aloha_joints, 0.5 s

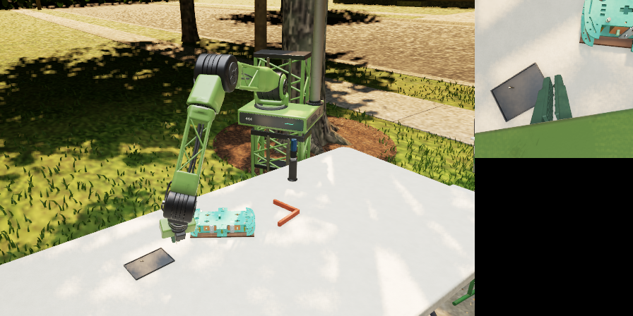R joints -6 69 74 -23 63 -27, 949 0 820, -34 -40 -85, -75 66 -1, 6. Torso joints 786. Base. Camera 1864 714 1641, -81 -41 -41, -44 90 -2
[-0.096, 1.211, 1.284, -0.408, 1.105, -0.470, 0.06, 0.786, 0.000, 0.000, 0.000]

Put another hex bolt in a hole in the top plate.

[-0.223, 1.252, 1.351, -0.543, 1.483, -0.321, 0.00, 0.786, 0.000, 0.000, 0.000]
